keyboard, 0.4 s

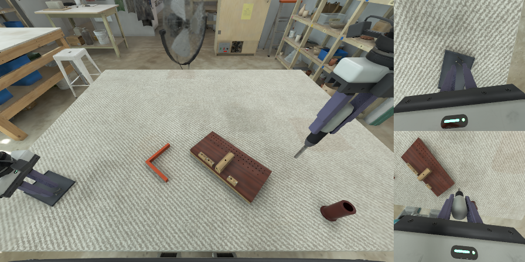R 331 265 250, 0 100 0, 100 0 0, 34. L -541 526 184, 0 100 1, 9 1 -100, 21. Base. Head 0 48. Camera 553, 0 74 67, 100 0 0

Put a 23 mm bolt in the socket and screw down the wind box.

R> x34 L> d1 f11
